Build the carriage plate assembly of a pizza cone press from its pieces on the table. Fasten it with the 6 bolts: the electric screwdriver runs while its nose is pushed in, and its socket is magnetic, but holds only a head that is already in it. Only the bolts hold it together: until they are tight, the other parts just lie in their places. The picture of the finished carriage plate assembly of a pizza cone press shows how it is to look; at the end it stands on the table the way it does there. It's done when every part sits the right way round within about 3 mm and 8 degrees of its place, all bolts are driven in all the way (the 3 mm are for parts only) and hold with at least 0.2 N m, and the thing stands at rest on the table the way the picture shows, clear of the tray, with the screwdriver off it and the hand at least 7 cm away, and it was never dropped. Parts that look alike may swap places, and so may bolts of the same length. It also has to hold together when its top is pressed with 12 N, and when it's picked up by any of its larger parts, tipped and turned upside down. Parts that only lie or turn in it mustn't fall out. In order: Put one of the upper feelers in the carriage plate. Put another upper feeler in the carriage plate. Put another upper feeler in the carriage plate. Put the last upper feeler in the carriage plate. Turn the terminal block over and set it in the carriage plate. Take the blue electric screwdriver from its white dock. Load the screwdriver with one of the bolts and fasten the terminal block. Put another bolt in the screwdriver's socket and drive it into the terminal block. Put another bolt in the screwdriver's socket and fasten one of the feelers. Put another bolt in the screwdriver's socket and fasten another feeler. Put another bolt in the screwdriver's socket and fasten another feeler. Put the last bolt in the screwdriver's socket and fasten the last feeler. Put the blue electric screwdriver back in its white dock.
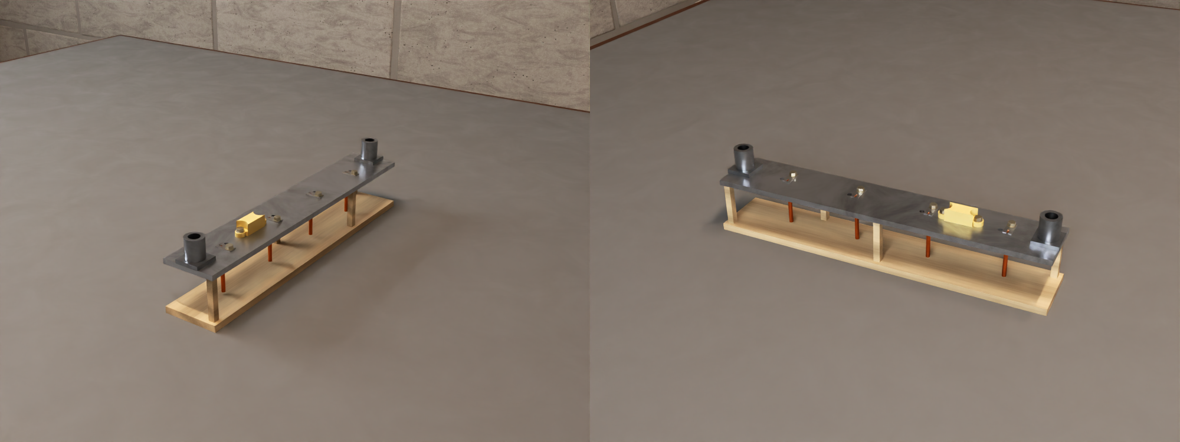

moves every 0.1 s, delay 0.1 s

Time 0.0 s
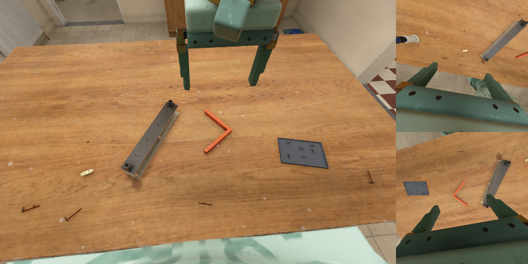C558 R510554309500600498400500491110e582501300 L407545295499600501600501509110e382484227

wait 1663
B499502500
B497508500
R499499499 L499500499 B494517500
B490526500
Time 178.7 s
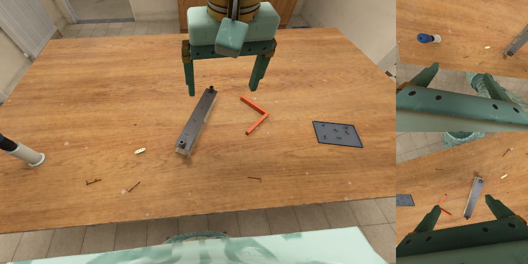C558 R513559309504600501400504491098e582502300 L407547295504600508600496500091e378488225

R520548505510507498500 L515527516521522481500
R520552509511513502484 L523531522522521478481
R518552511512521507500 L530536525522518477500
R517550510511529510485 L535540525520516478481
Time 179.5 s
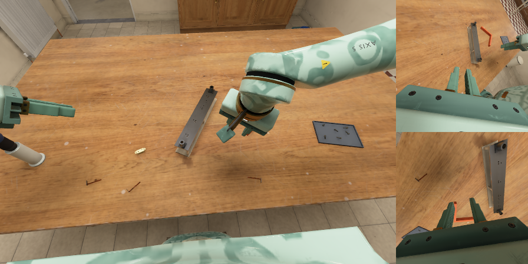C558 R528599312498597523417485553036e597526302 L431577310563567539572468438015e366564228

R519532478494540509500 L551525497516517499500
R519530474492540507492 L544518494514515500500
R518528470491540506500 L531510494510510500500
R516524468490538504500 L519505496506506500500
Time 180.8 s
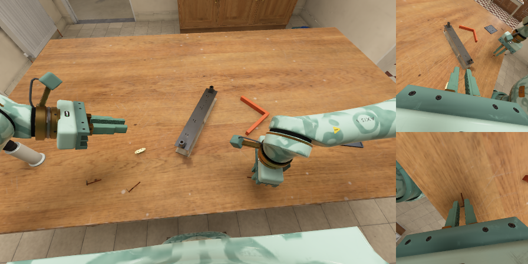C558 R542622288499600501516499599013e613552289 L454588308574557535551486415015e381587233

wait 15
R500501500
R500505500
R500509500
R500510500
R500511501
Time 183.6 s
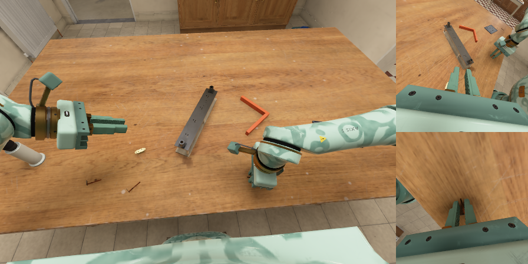C558 R542630288499600501516499599013e612557289 L453588308574557535551486415015e381587233

hold
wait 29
R501500501
R500497500500501500500 L502499501501501501500
R500493500499502500500 L506499501503502503500
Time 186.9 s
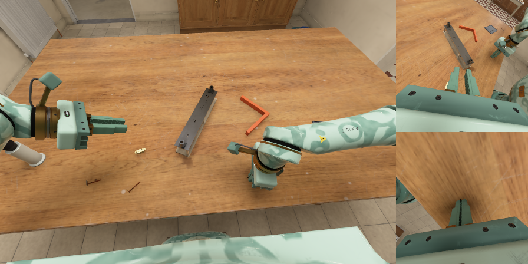C558 R542630288499600501515500599002e612557289 L454588308574557535551486415015e381587233

R497487501497507502500 L511498502505505506500
R494483504494513504500 L516497504507508509500e507502523
R490481508491520505500 L520497506509510512500
R486482512488526506500 L523496506511511513500
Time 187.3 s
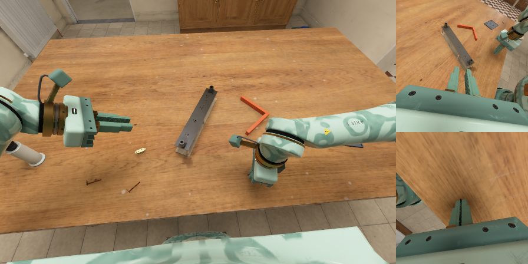C558 R541626289496600497526504597002e613555289 L458587310572560534546495411015e382588239

R482484515485530505500 L523495505511512513500
R480485517483531504500 L524495505510513513500
R479486517482531503500 L524496506509513513500
R480486518482531502500 L523496506509514513500e519496535
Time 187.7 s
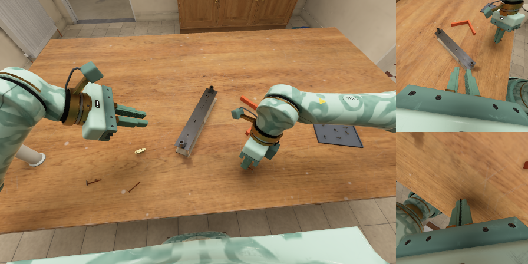C558 R534618295484597480561525575002e611557290 L467586312566568532529517406015e387587254

R480485517481530500500 L523496505509514512500
R480485517480529499500 L523496505509514512500
R480485517479528498500 L523495506509514512500
R480485517477527496500 L524495506508515512500
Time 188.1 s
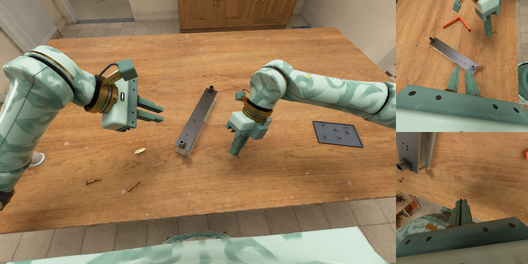C558 R525612303471589464585541532002e606560293 L477585315559576529505532405015e396584268

R480484517476526495500 L524495506508515512500
R480484518476525494500 L523496505507515512500
R481483518476523493500 L523495505507516512500e526486525
R481483517474522491500 L523495505506516512500
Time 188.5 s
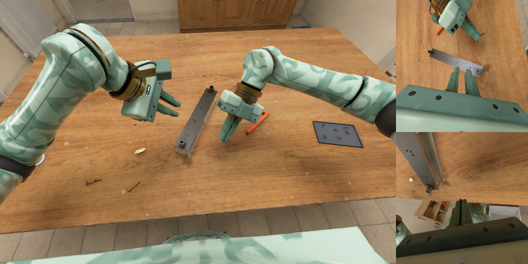C558 R516605310460575448591537483002e598563297 L487583318550583526478541412015e405578281

R481483517473521490500 L522498505506515511500
R481484517473520490500 L519502506505514509500
R483485516475517490500 L515506505504511507500
R485487514479513491500 L511508504502507505500
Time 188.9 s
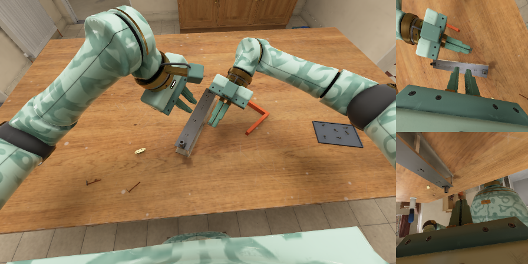C558 R508599318451559435583510446002e587563302 L496583320542588522452542423015e416572289

R489490510485509493500 L507508502501504502500
R494493506490505496500 L504506501
R498497502495503498500
hold
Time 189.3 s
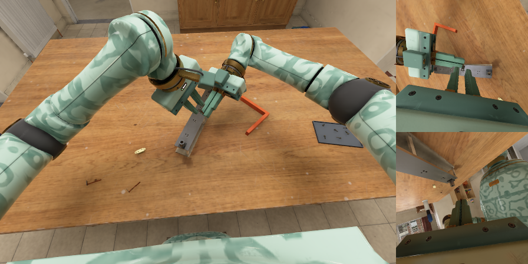C558 R504594323447547430575487435002e579562305 L499586322539590521445541428015e420573290

hold
hold
hold
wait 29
L501501500501501500500
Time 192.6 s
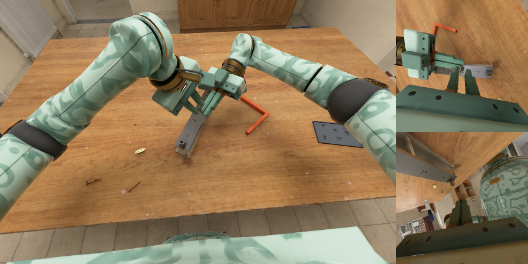C558 R503594323446547430574485434002e579563305 L499586322540589521445541428015e420573290

L502503500502502501500
L503505500502503501500
L503505500e505507497
L502504500
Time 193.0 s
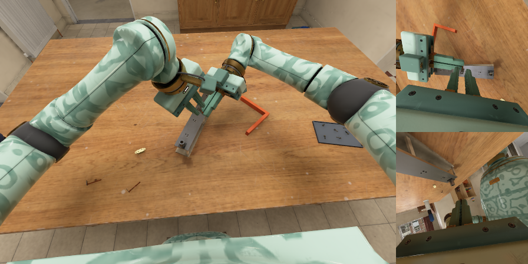C558 R503594323446547430574485434002e579563305 L500588322539589522442542430015e421575289

L501503500
hold
hold
L500499499500500500485
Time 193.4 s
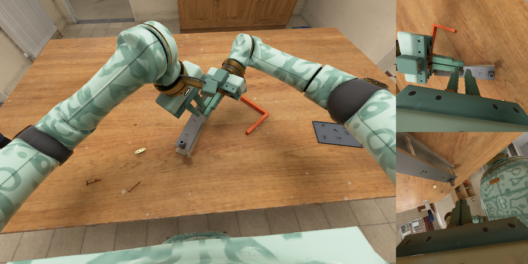C558 R503594323446547430574485434002e579563305 L501589323539589522442542430015e422576289

hold
hold
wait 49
R500499500500500500515
R500499500500500500511
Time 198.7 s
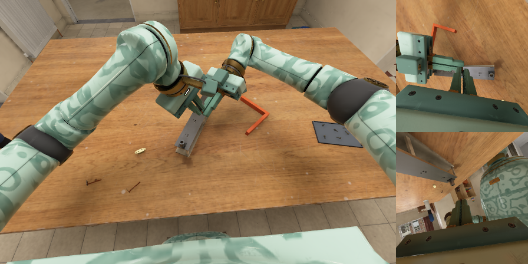C558 R503594323446547430574485434002e579563305 L501589322539589522442542430006e422576289

hold
L500500500
L500499500
R502498502 L499498500499499500500
R506497504 L496498501497497501500
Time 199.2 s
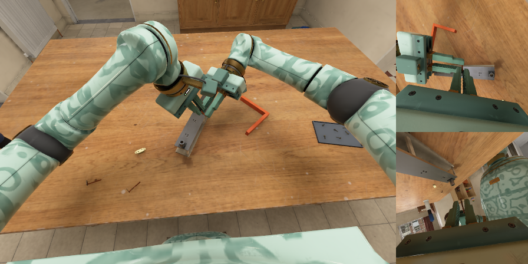C558 R503594323446547430574485434013e578563305 L501589323539589522442542430006e422576289

R515496506502499500500 L494503506492495503500
R526498506504499499500 L492511514488493505500
R538501503507498499500 L491521522484490507500
R547505499509498498500 L490528526483487508500
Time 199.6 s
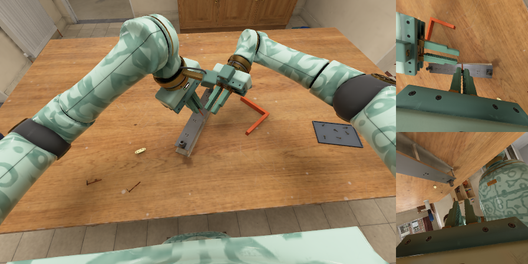C558 R510593326447549431574487434013e582560305 L498591326535593514446532422006e422573291

R553507496510497498500 L492530524484487509500
R556509494511496497500 L493528518487489508500
R557510494511496497500 L496522510491492506500e516501503
R557510494511496497500 L498516504495495504500
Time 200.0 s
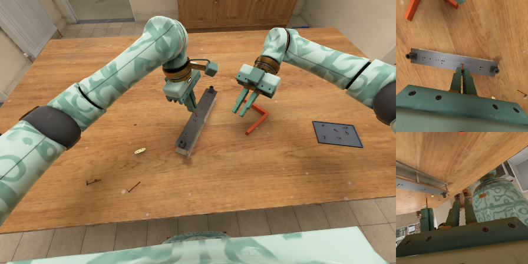C558 R531596325451560436576494436013e598556299 L495603335522597496458506409006e429569294

R557511494511496497500 L500510500
R557511494511496497500 L500505499
R557511493511495496500
R557510493511495496500 L500500500
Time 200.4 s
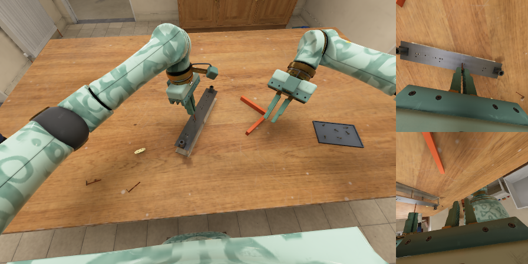C558 R555601322457571445579501439013e613552289 L494607336519598493462501407006e432570294

R557510493511495496500
R557511493510495496500
R557511493510495496500
R556510493510495495500
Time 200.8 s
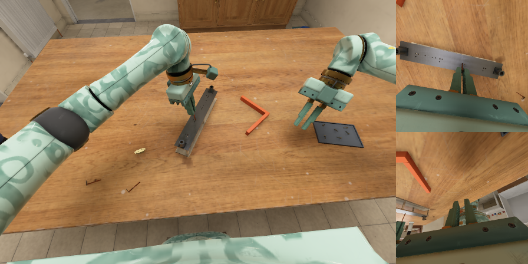C558 R579605319464581454584506445013e624548278 L494608336519598493462501407006e432570294

R557510494510495495500
R557510494510495495500
R557510493510495495500
R557510493510495495500
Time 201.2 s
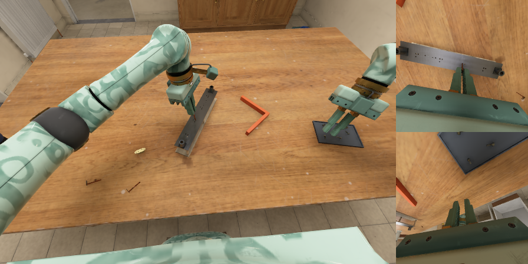C558 R603610317472589464588508453013e630545268 L494608336519598493462501407006e432570294

R557509494510494495500
R556509495510494495500
R556509495510495495500
R556509494510495494500
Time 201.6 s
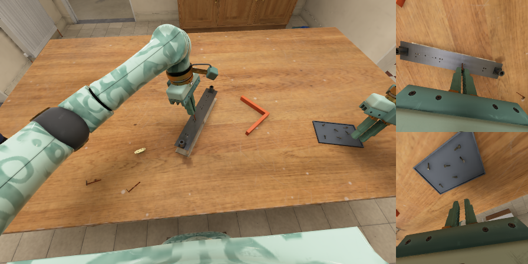C558 R627614314481595475592509461013e634543259 L494608336519598493462501407006e432570294

R556509495509494494500
R556509495509494494500
R556509495509494494500
R553510494509495493500
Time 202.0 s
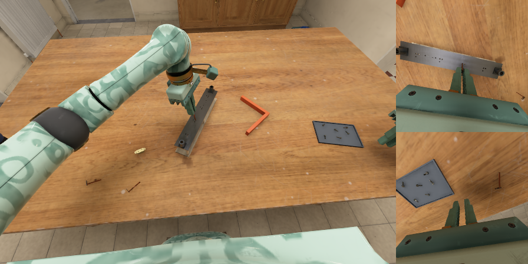C558 R651618312489599487595506470013e635542255 L494608336519598493462501407006e432570294

R546511496509495494500
R535513498507496495500
R521515499505497496500
R510514500504498497500
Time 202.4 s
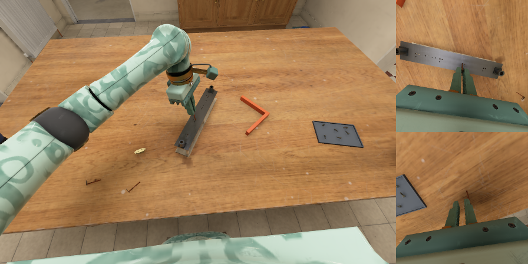C558 R670623310498600498597502478013e635544255 L494608336519598493462501407006e432570294

R502510501
R500506501
R499503500
hold
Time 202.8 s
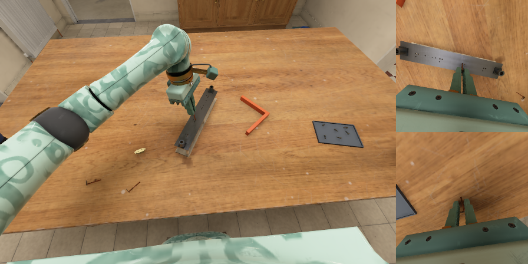C558 R673628310500600501598500480013e635546255 L494608336519598493462501407006e432570294

hold
R500499500
hold
hold
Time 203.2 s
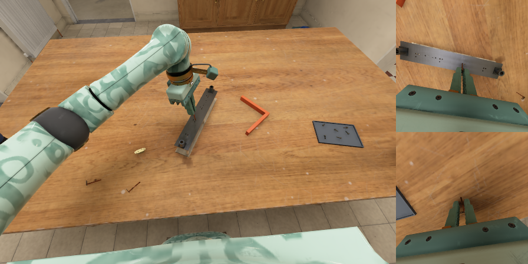C558 R673628310500600501598500480013e635546255 L494608336519598493462501408006e432570294

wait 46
R500502499 L500500499
R500504499 L500501498
R500504499 L500502498
R500503499 L500502499
